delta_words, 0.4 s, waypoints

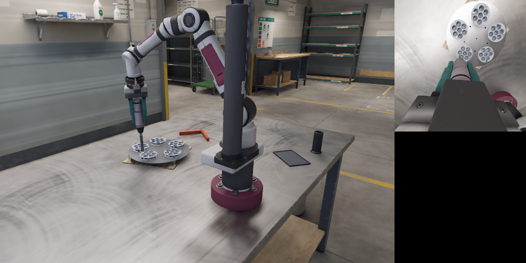R -230 315 1052, 0 99 15, 98 -3 17, 33. Camera 510, 0 33 94, 100 1 0

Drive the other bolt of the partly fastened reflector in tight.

R left 2 away 3 tipnear 1 tipleft 1 close 32
